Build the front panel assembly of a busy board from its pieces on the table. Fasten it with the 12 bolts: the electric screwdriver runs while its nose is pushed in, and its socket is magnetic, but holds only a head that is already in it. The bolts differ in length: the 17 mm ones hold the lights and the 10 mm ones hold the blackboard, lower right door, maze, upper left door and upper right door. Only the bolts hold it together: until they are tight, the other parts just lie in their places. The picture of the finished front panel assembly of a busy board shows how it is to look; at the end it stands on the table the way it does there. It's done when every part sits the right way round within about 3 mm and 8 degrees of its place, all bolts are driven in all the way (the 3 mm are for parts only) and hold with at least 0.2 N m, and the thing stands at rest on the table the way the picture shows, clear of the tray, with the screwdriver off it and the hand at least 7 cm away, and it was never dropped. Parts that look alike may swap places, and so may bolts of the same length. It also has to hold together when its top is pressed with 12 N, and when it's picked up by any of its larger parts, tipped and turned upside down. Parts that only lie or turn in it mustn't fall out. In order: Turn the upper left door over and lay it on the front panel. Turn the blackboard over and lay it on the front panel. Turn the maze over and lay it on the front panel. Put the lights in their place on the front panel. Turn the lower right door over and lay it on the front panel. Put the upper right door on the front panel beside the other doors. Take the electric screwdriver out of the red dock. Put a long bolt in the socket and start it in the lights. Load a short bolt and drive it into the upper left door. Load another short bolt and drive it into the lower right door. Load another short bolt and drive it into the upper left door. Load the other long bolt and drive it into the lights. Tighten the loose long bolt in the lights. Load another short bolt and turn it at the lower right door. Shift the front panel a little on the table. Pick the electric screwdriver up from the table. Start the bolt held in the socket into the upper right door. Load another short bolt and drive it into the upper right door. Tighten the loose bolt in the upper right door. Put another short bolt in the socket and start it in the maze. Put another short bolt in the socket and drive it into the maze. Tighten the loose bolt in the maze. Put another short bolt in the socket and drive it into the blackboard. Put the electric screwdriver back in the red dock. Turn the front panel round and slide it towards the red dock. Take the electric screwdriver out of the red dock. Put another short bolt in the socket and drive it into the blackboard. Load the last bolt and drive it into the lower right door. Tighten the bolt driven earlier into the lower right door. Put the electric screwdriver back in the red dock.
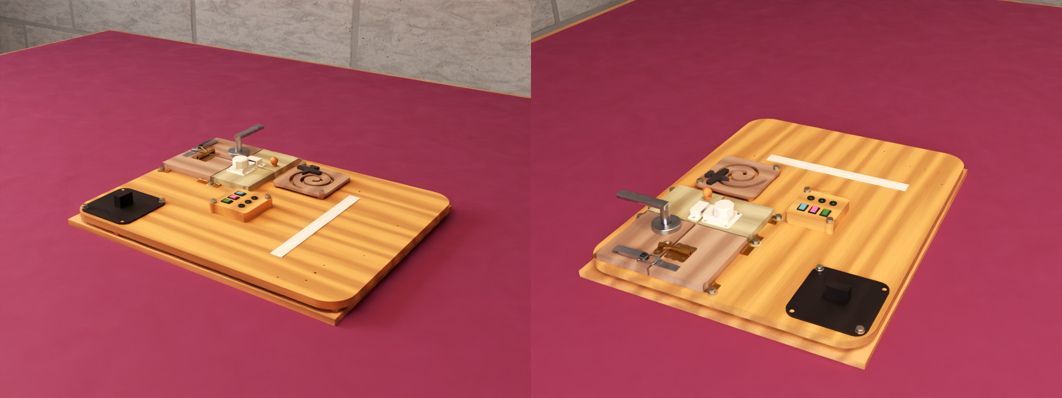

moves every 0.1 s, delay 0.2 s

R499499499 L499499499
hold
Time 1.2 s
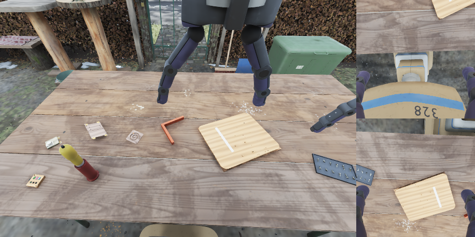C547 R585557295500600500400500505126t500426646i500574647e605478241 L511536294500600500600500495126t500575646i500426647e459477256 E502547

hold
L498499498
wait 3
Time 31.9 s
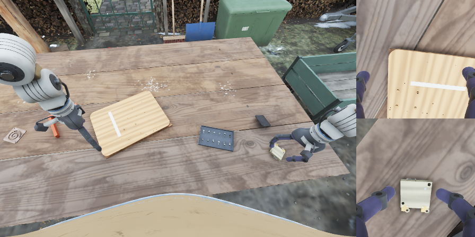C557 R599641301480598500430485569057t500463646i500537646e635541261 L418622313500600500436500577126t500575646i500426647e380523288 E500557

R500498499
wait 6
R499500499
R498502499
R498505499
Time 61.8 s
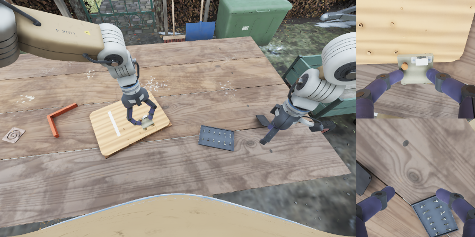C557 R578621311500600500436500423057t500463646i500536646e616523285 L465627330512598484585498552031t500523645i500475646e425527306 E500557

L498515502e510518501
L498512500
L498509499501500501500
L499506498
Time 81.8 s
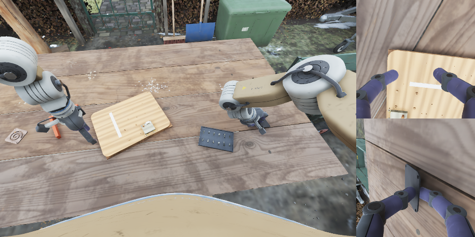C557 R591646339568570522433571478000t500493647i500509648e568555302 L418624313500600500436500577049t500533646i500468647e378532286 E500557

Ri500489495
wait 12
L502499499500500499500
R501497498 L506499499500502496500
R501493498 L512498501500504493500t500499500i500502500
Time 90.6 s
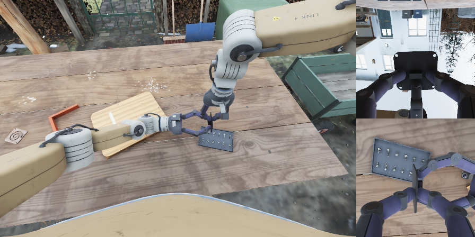C557 R530616325501600500400501501000t500493645i500507646e573523304 L526624325600492498502501600026t500521646i500479647e432588284 E500557

Li500506500
Lt500495500i500506500
Lt500499500i500503499
Lt500496498i500507496
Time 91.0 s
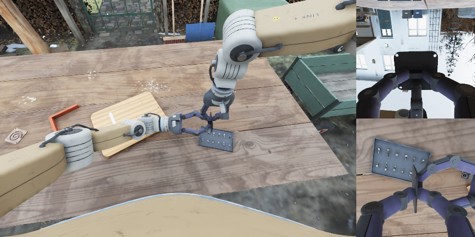C557 R530616325501600500400501501000t500493645i500507646e573523304 L526624325600492498502501600016t500517646i500485647e432588284 E500557

Lt500493496i500512494
Lt500492497i500512495
Lt500492497
hold
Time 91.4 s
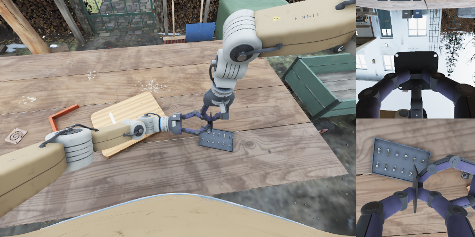C557 R530616325501600500400501501000t500493645i500507646e573523304 L526624325600492498502501600013t500516645i500486646e432588284 E500557

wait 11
Rt500505498i500493497
Rt500502499i500498499
Rt500499500i500501500
Rt500497500i500503500
hold
hold
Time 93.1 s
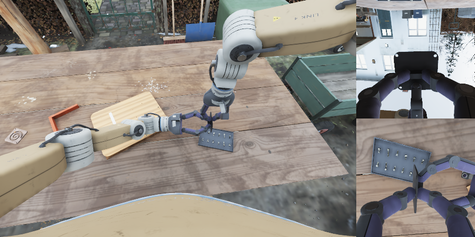C557 R530616325501600500400501501000t500492645i500508646e573523304 L526624325600492498502501600013t500516645i500486646e432588284 E500557

Rt500496500i500504500
Rt500496500
Rt500496501i500504501
hold
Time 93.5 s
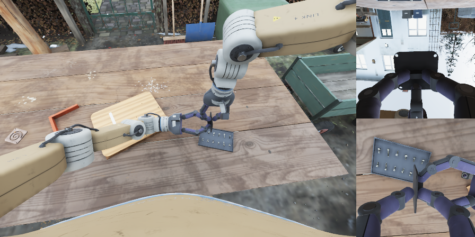C557 R530616325501600500400501501004t500490645i500510646e573523304 L526624325600492498502501600013t500516645i500486646e432588284 E500557

Rt500498501i500502501
R501496499
R501492499t500499500i500501500
R500485498 L499498498
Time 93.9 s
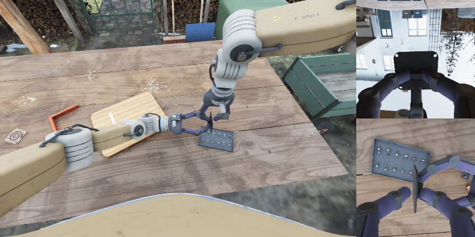C557 R530616325501600500400501501013t500485646i500514647e573523304 L526624325600492498502501600013t500516645i500486646e432588284 E500557

R500478498e501484497 L497498498
R503475497500498500500 L493498499
R508476496500495500500 L489499499
R518486494500491500500 L481500500499500502500
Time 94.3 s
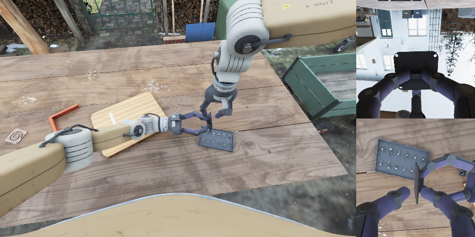C557 R530610325501600500400501501014t500484646i500515647e574519303 L525625325600492498502501600013t500516645i500486646e432589284 E500557

R529498492500486500500 L473499501497499505500
R538510489499481500500 L463498503495498510500
R543516487499478500500 L456497503493498513500
R545519487500477500500 L451497504492497516500
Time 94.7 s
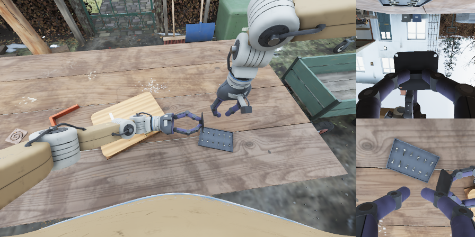C557 R537606323501600501401501488014t500484646i500515647e582515300 L518625325600495499501504600013t500516645i500486646e423588284 E500557

R546519487500477500500e535507487 L449498505491497517500
R546519487500477499500 L450497505491496517500e458468503
R547518487500477499500 L449497505491496518500
R543516487500478500500 L451497506491496518500
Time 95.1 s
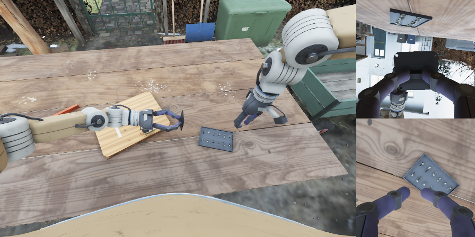C557 R559615317500600500412500452014t500484646i500515647e599517296 L495625328598521504492516598013t500516645i500486646e399578285 E500557

R538515488500481500500e531518482 L452498506491496517500i500511496
R528512491500485500500 L451498507491495517500
R518507494500490499500e513512491 L451499506492494518500t500492497
R508502497 L452498506492494518500e488472500
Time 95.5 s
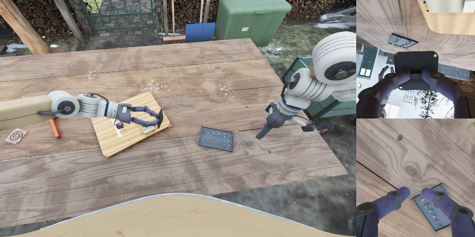C557 R574622312500600500429500430014t500484646i500515647e613522288 L476625331590544507481524595013t500516645i500486646e384564285 E500557

L451498506492494518500
R500498500501500500500 L451497507492494518500
L451500505492493518500
L453498506492493517500
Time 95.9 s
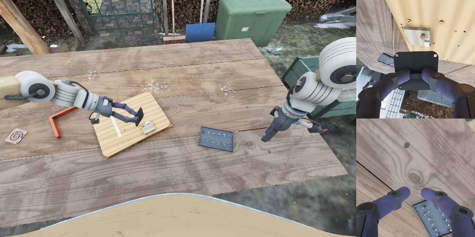C557 R579624311500600500435500424014t500484646i500515647e617525285 L452626334572569508463528589013t500516645i500486646e377552283 E500557

L452498506493492518500
L452498506493492518500
L452499507494492518500
L452499507494492518500
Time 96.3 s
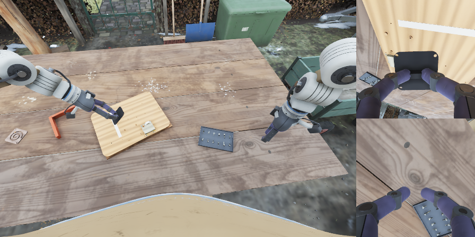C557 R579624311500600500435500424014t500484646i500515647e617525285 L431626337552585508446525580013t500516645i500486646e375544284 E500557

L453499506494492518500e513485513
L453499506495491519500
L454499507496491519500
L457498507496492517500
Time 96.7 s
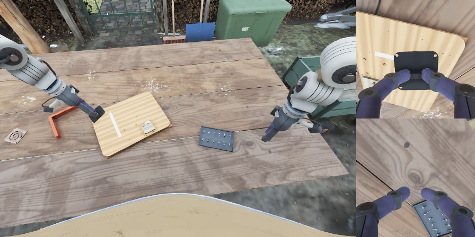C557 R579623311500600500435500424014t500484646i500515647e617524285 L409626340527596505431516571013t500516645i500486646e378537286 E500557

L462498506497493515500
L471499504498494512500
R500499498 L482499502498496509500
L492499501
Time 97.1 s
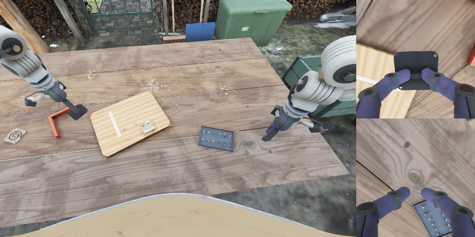C557 R579623311500600500435500424014t500484646i500515647e617524284 L391626342505600502421503562013t500516645i500486646e383534291 E500557

L498498500
Li500510497
hold
hold
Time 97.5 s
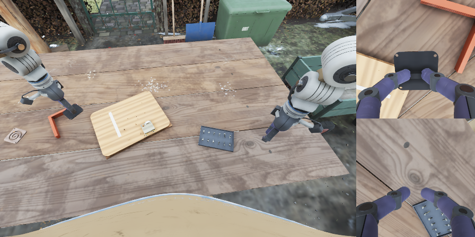C557 R579623311500600500435500424014t500484646i500515647e617524284 L387626343499600500420499560013t500516645i500486646e386534293 E500557

Li500511496
B501498494
B502494481
B503490466
